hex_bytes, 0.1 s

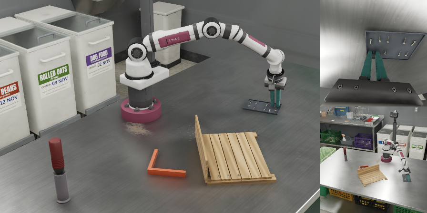R 467 931 1827, 13 96 24, -89 0 46, 10. Camera 952, -1 45 89, 100 3 0

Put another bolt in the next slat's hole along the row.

7FF8008007FA80C805DF9
